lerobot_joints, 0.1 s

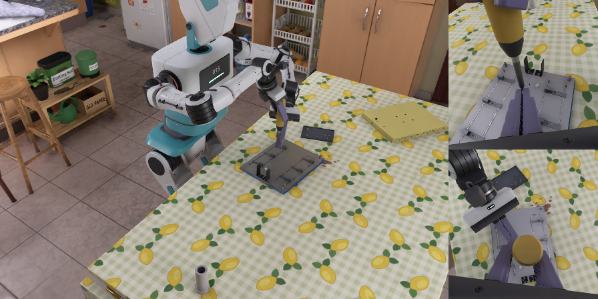R joints 105 21 -86 106 -84 73 -157, 423 54 251, 18 37 -91, 90 -44 0, 31. L joints 46 60 -64 123 82 -41 -21, 416 64 96, 25 -74 -63, -95 -31 0, 2. Torso joints 315. Base. Camera 1045 -1211 1153, -46 65 -61, 82 57 -2
{"right_j1.pos": 104.6, "right_j2.pos": 21.4, "right_j3.pos": -85.9, "right_j4.pos": 106.4, "right_j5.pos": -83.8, "right_j6.pos": 73.0, "right_j7.pos": -156.8, "right_grip.pos": 24, "left_j1.pos": 45.9, "left_j2.pos": 59.8, "left_j3.pos": -63.8, "left_j4.pos": 123.1, "left_j5.pos": 81.7, "left_j6.pos": -40.9, "left_j7.pos": -21.1, "left_grip.pos": 1, "t1.pos": 314.5, "forward.pos": 0.0, "left.pos": 0.0, "turn_left.pos": 0.0}

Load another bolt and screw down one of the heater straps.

{"right_j1.pos": 107.9, "right_j2.pos": 19.6, "right_j3.pos": -88.3, "right_j4.pos": 108.7, "right_j5.pos": -87.5, "right_j6.pos": 73.5, "right_j7.pos": -138.6, "right_grip.pos": 0, "left_j1.pos": 46.1, "left_j2.pos": 59.8, "left_j3.pos": -63.7, "left_j4.pos": 123.3, "left_j5.pos": 81.7, "left_j6.pos": -41.2, "left_j7.pos": -20.8, "left_grip.pos": 0, "t1.pos": 315.9, "forward.pos": -0.1, "left.pos": 0.0, "turn_left.pos": 0.0}
